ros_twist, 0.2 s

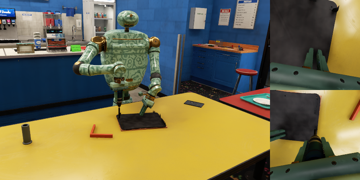R 476 -191 154, 2 1 -100, 18 -98 -1, 36. L 473 -24 30, -7 -42 -90, -99 17 0, 12. Base. Camera 1794 -624 661, -88 36 -30, 37 93 3

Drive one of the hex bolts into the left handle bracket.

right_twist: {linear: {x: 0.000, y: 0.000, z: 0.000}, angular: {x: 0.00, y: 0.00, z: 0.00}}
right_gripper: {position: 0.000}
left_twist: {linear: {x: 0.000, y: 0.000, z: 0.000}, angular: {x: 0.00, y: 0.00, z: 0.00}}
left_gripper: {position: 0.012}
cmd_vel: {linear: {x: 0.000, y: 0.000}, angular: {z: 0.00}}
